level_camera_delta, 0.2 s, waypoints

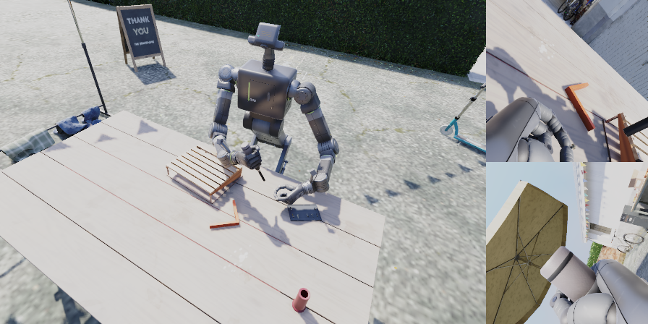R 119 633 833, 85 -52 7, 0 -14 -99, 0, tips 36 65 102, 20 35 72, 5 34 72, -8 29 68, -21 28 67. L 192 870 822, -88 22 43, 37 -26 89, 0, tips 18 -41 105, 19 -53 107, 6 -45 63, -10 -43 56, -22 -42 51. Base. Camera 948, 3 65 76, 100 -5 0

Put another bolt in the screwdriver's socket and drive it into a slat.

R523502491500501501500t497509495i503510482m499508481r499514482l499511480 L488489505500506511500t500495498i501504497m500500500r500501500l501500500 B500500500
